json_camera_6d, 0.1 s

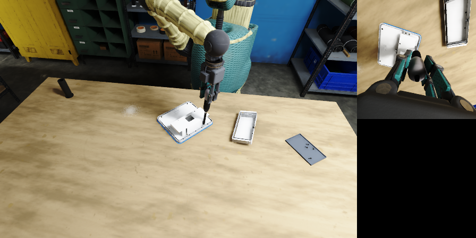R 128 -101 827, -1 68 74, 60 59 -54, 32. Base. Camera 750, -1 -68 -73
{"arm": {"position": [0.128, -0.101, 0.827], "rotation": [0.801, -0.437, 0.408, 0.598, 0.591, -0.541], "gripper": 0.032}, "base": [0.000, 0.000, 0.000]}

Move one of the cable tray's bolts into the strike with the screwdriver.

{"arm": {"position": [0.128, -0.102, 0.825], "rotation": [0.801, -0.437, 0.409, 0.598, 0.591, -0.541], "gripper": 0.000}, "base": [0.000, 0.000, 0.000]}
